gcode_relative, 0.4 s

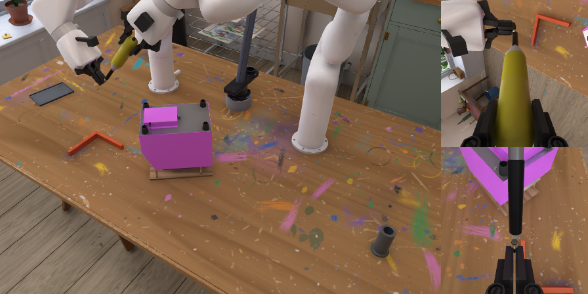R 425 -268 252, 0 70 -71, 100 0 0, 2. L 425 -99 416, 28 -61 -74, -6 76 -65, 33. Camera 1132 648 928, -63 -41 -66, -55 84 1

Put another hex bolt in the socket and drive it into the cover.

T1 G91 G1 X-0.1 Y5.5 Z7.0 A0.0 B0.0 C0.0 S0.0
T2 G91 G1 X0.0 Y0.0 Z0.0 A0.0 B0.0 C0.0 S0.0
